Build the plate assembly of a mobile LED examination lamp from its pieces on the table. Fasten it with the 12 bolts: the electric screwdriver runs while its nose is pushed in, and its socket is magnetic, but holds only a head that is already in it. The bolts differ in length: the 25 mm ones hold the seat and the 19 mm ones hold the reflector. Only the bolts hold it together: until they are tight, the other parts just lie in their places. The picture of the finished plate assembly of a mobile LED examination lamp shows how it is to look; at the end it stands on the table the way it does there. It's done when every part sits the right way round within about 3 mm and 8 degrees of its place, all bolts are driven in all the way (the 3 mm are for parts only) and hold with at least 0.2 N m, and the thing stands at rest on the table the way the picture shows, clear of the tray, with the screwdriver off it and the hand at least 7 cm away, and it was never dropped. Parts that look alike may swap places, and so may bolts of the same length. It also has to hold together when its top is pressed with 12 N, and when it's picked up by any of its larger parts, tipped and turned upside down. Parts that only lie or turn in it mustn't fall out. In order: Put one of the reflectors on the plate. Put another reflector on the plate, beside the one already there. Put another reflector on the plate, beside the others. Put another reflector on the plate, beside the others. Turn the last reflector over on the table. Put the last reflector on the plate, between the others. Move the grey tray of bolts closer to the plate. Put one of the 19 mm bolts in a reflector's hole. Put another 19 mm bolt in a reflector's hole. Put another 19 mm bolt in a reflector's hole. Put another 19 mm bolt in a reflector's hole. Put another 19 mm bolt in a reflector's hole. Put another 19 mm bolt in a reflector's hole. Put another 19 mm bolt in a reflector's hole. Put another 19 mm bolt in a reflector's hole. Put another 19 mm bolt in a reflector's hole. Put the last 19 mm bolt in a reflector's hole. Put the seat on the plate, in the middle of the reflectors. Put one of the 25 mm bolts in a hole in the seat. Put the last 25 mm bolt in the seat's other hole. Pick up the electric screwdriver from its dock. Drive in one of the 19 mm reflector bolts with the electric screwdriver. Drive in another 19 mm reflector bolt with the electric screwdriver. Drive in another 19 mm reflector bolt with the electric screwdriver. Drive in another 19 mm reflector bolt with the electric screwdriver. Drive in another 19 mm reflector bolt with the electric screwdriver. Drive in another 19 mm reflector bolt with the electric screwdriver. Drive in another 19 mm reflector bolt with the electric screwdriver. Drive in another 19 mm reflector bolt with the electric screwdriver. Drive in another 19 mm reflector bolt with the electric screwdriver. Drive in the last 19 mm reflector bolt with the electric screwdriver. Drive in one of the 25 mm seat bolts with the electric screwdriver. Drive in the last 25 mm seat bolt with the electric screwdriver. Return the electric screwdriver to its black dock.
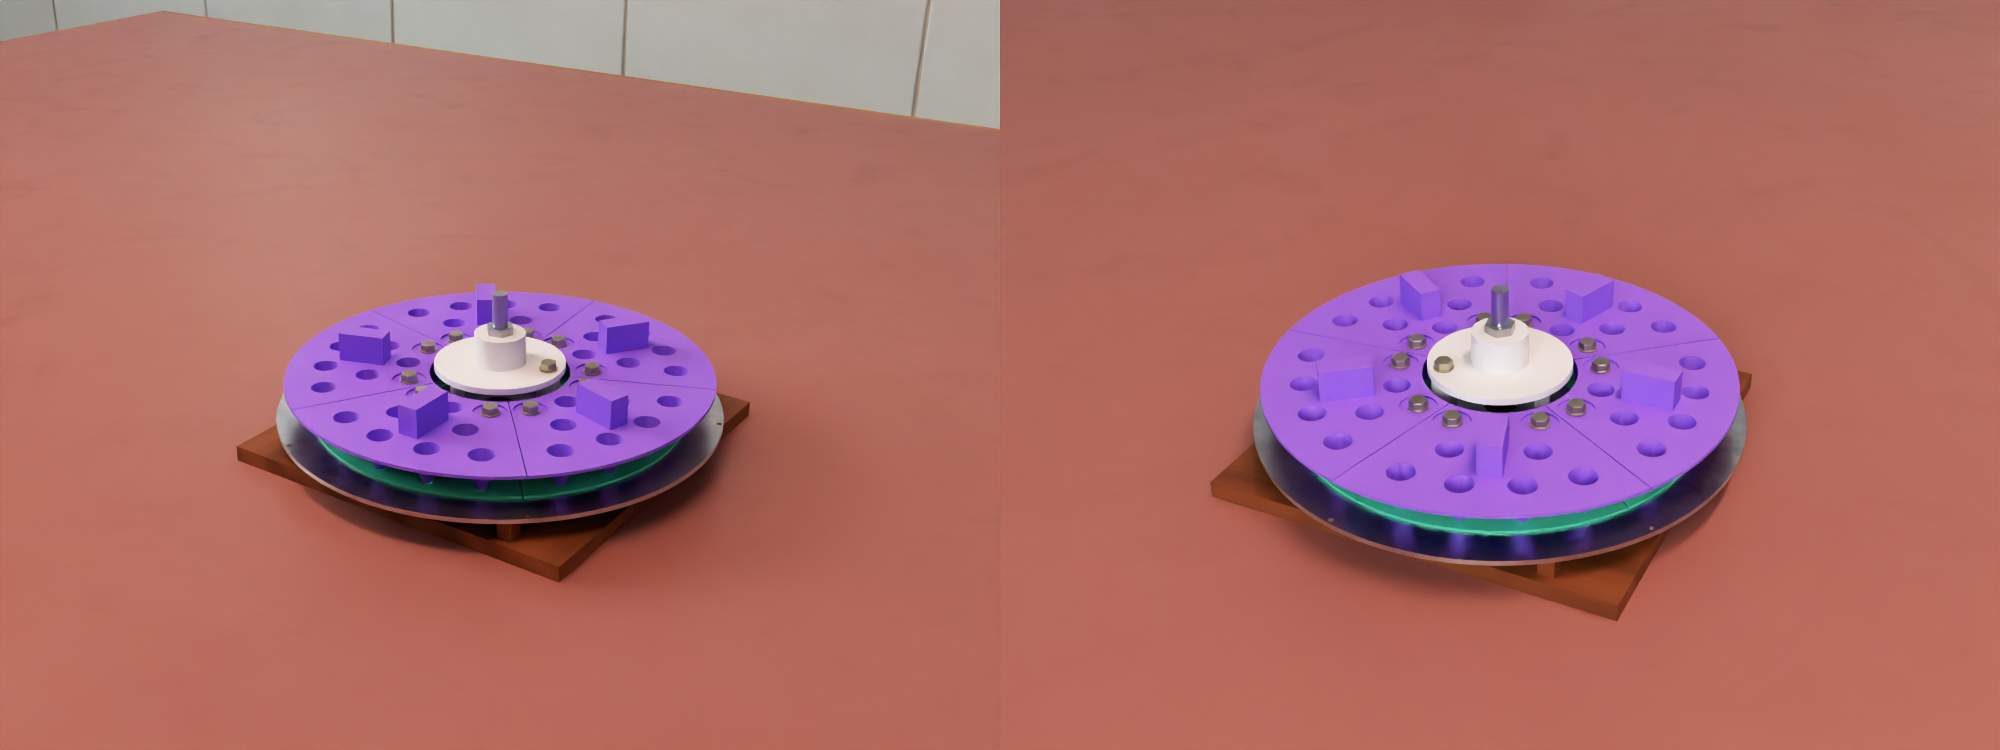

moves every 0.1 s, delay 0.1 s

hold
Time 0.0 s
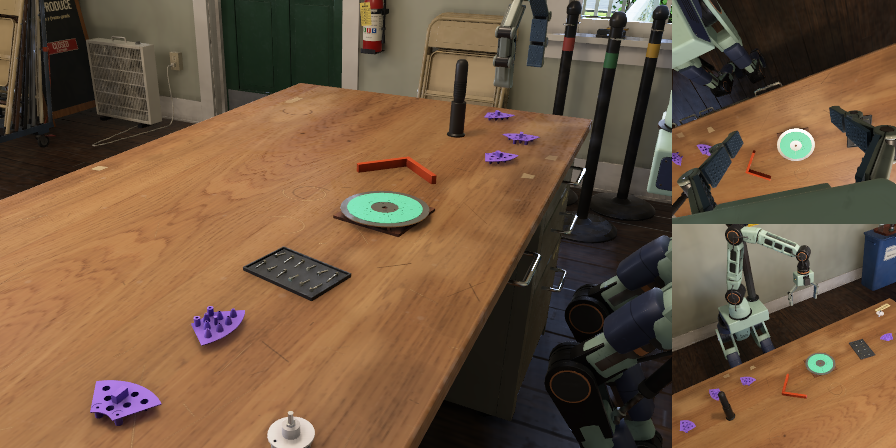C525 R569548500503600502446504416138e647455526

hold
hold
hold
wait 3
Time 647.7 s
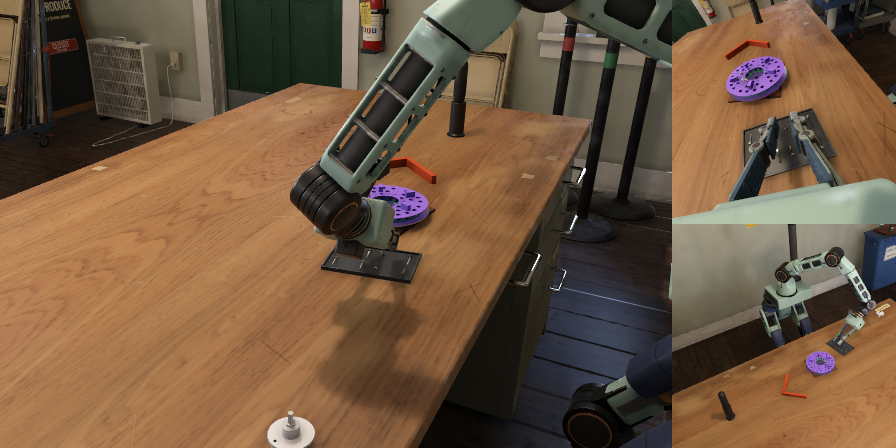C525 R517612485530557576593500463022e553505438

R501500500500495500500
R501500501500492500500
R501500502500489500500
R501500503500486500500
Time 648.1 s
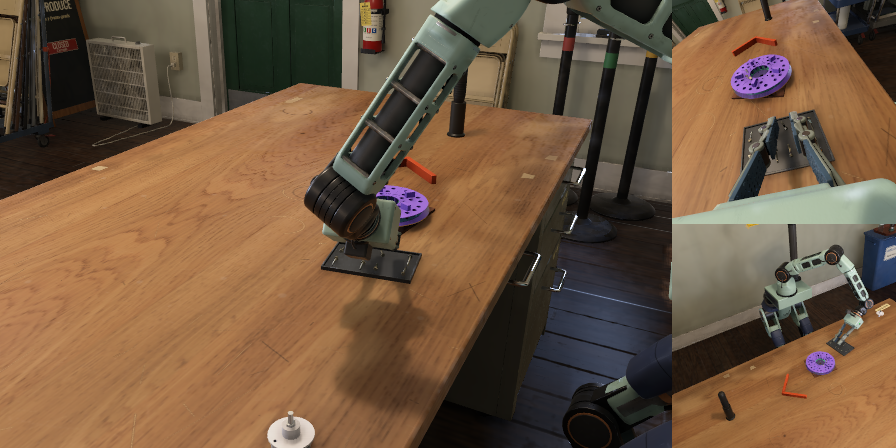C525 R518612486519557580597500477022e555502436

R501500503500485500500
R502500502500486500500
R501499502499489500500
R501499500499492500500
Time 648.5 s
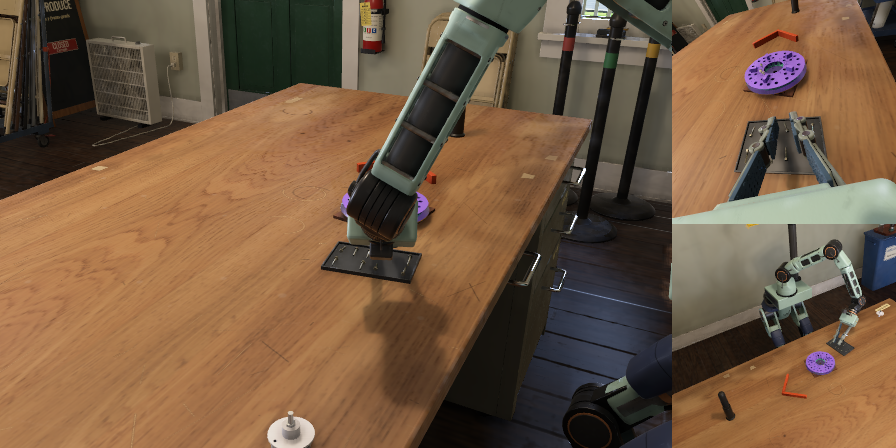C525 R518612487505557582600499495022e559496433

R501500500500495500500
hold
hold
hold
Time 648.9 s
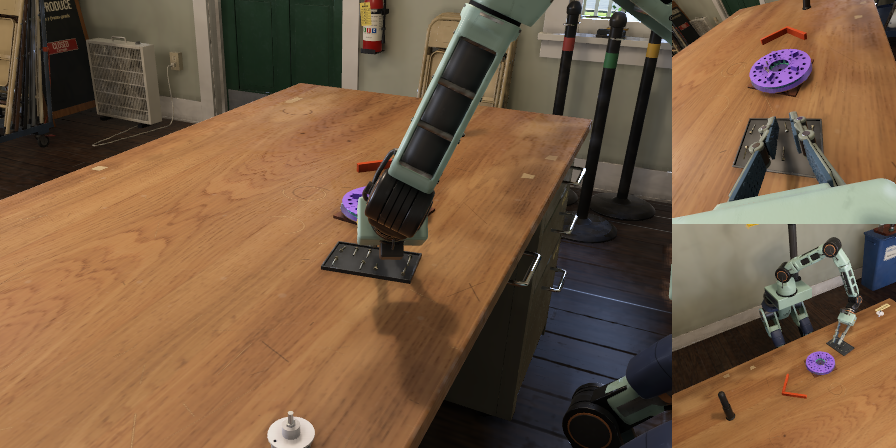C525 R519612487501557582600499499022e560494433

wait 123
R500500500500500500495
R500502500
R499505500500501500490
R499508500
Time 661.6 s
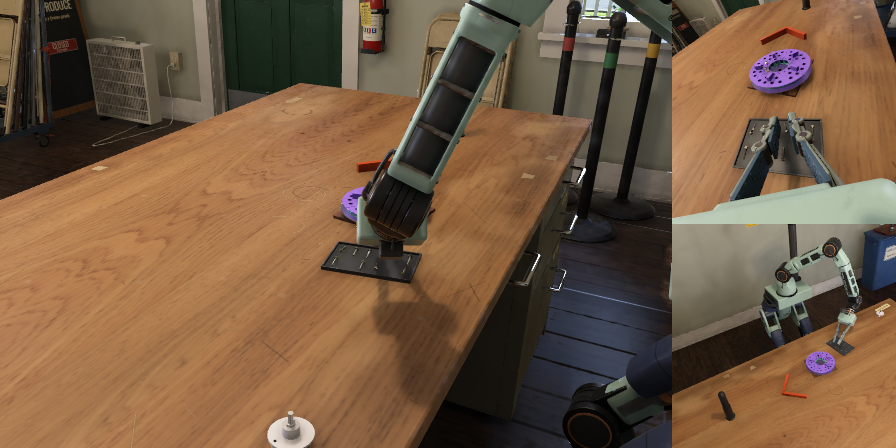C525 R519612487501557582600499499014e559495433

R499509501500501500500
R499508501
R499507500
R500505500
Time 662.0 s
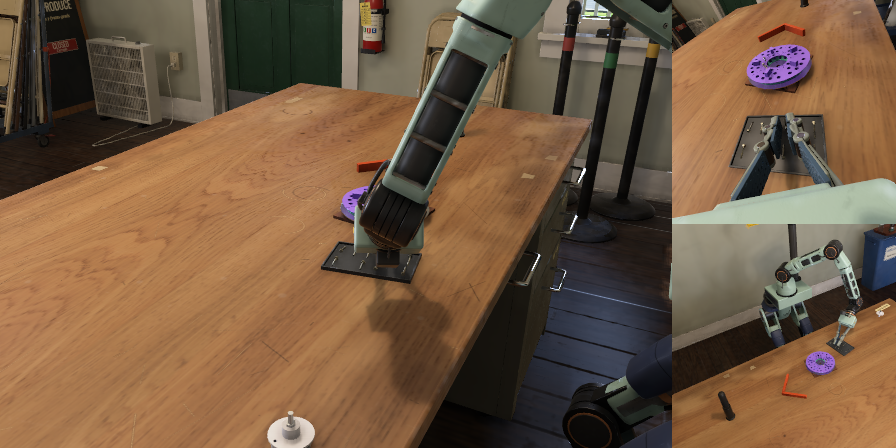C525 R518616487502557582600499497011e557499433

R500503500
hold
hold
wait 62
R500502501500500500495
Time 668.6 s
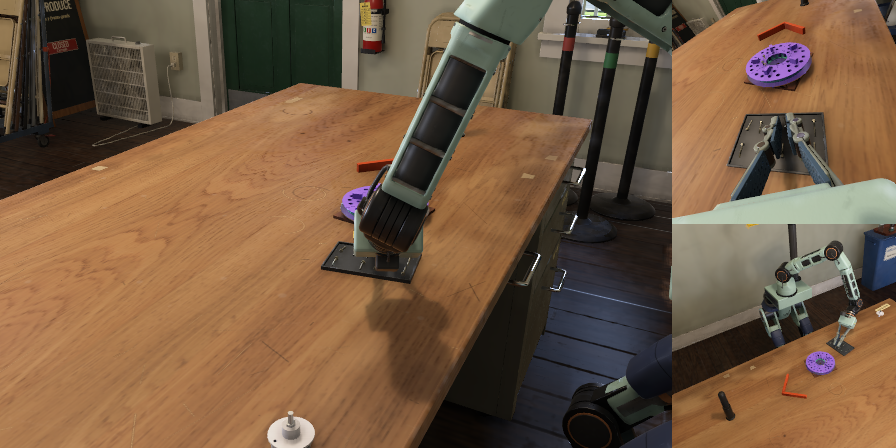C525 R518617487502557582600500498011e557499432

hold
hold
R501501500
hold
hold
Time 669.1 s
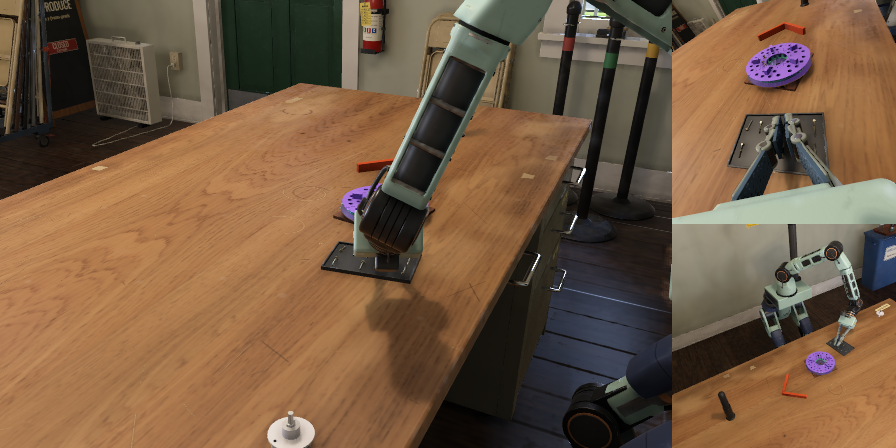C525 R518617487502557582600500498006e557499432

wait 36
R500500500
R500496500
R500491500499501501500
R500485502499503503500
R500482505498505505500
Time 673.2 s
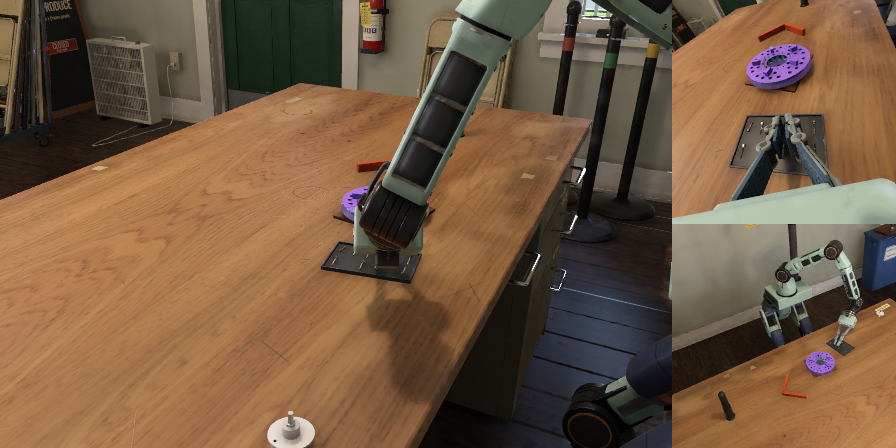C525 R518614487502557582600501497006e559496433

R500479510496509508500
R501478514494513511500
R501479518493517514500
R501481519492519516500
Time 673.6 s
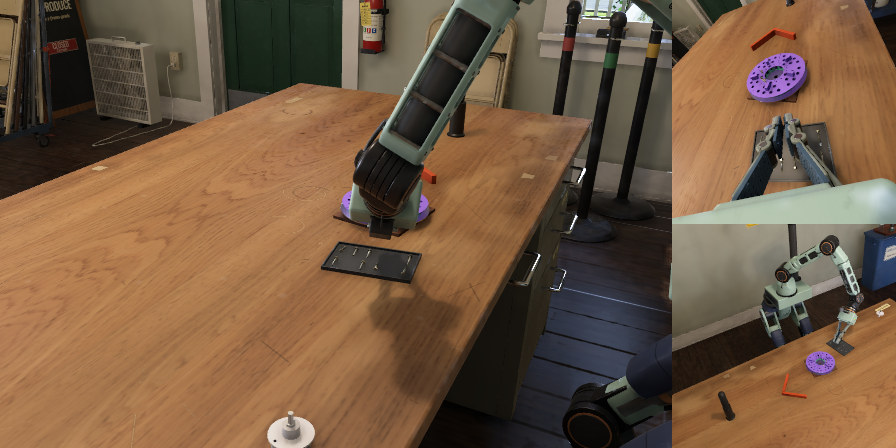C525 R518605492506564577597514481006e564487440

R501482520492519517500
R502484520492519517500
R502486521491519517500
R501489521491519518500
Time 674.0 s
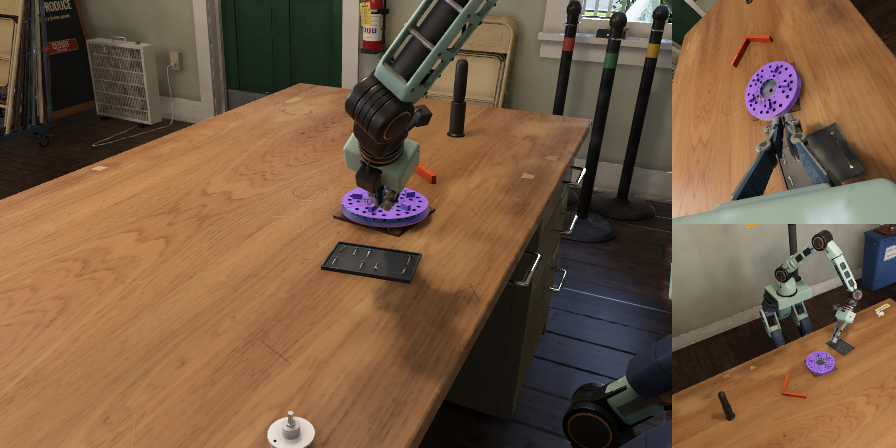C525 R519597502509576564578535447006e571478449

R501491521492519518500
R501493520492519517500
R502495520491519517500
R501496520491519517500
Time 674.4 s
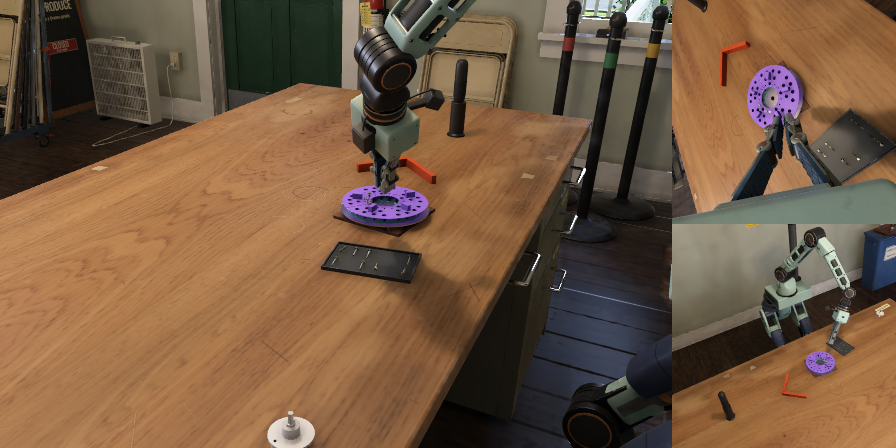C525 R520594510505585553552543426006e578473457

R501496520492519517500
R501497519492519517500
R501498519492519517500
R501500520491519518500
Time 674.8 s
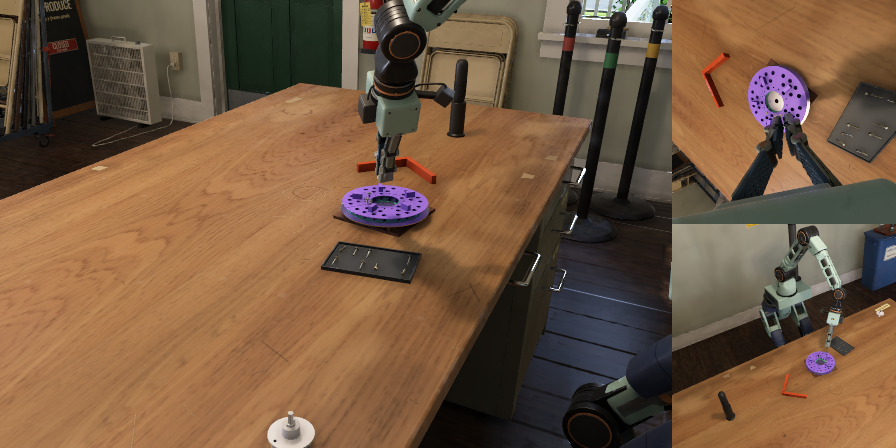C525 R520593519496591541516541410006e583470464

R501503520491519518500
R501504521492519517500
R501507521492519517500
R501509520491519517500
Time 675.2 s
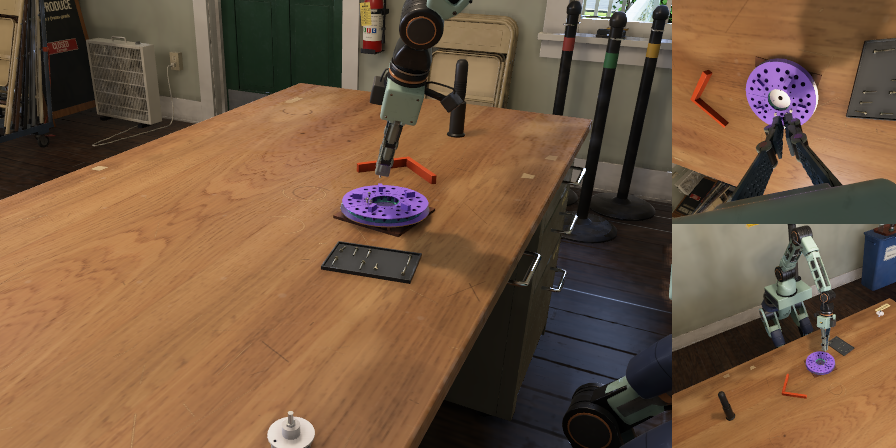C525 R521595529481593532475527407006e588469472

R500510520491519517500
R500512519492518517500
R501514516493516515500
R502515513494513512500
